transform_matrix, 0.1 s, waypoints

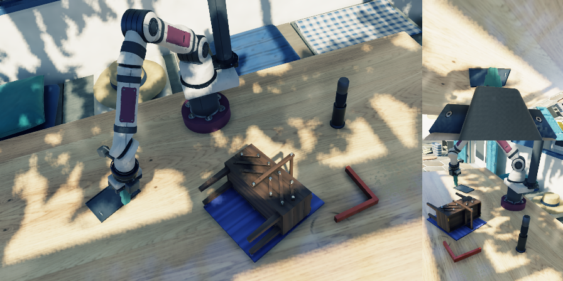R 314 -302 75, -12 -27 -95, 52 -83 18, 0. Camera 971 -83 947, -67 5 -74, 24 96 -14
matrix: 0.844 0.523 -0.118 0.314 0.479 -0.834 -0.275 -0.302 -0.242 0.176 -0.954 0.075; gripper: 0.000

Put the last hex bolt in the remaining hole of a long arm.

matrix: 0.907 0.415 -0.076 0.302 0.401 -0.904 -0.152 -0.350 -0.132 0.107 -0.985 0.065
